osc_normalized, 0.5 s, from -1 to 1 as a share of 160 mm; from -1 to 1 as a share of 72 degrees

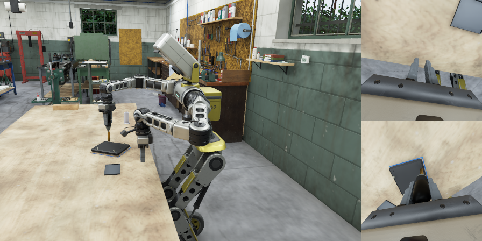R 506 -165 914, -1 -1 -100, -50 -86 1, 33. L 329 309 871, 1 0 -100, 0 -100 0, 17. Base. Camera 400 1490 1395, -20 -94 -28, -98 20 2

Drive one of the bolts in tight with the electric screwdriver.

[0.003, -0.003, -0.012, 0.000, 0.000, 0.000, 0.59, 0.000, 0.000, 0.000, 0.000, 0.000, 0.000, 0.69, 0.000, 0.000, 0.000]
